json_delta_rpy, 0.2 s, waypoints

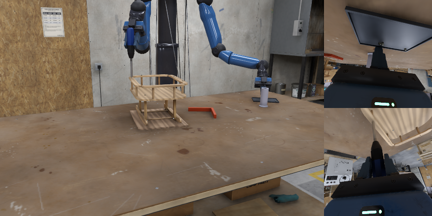R 649 -381 349, 55 -27 -79, 44 90 0, 36. L 549 426 31, 58 -27 -77, 43 90 0, 0. Base. Camera 1982 -561 406, -94 23 -26, 24 97 0

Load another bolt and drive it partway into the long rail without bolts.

{"right": {"position": {"x": -0.6, "y": 0.3, "z": -0.3}, "rotation": {"roll": 0.0, "pitch": 0.1, "yaw": 0.0}, "grip": 0.00}, "left": {"position": {"x": -0.2, "y": 0.0, "z": 0.1}, "rotation": {"roll": 0.1, "pitch": 0.0, "yaw": 0.1}}, "base": {"forward": 0.0, "left": 0.1, "turn_left": 0.0}}
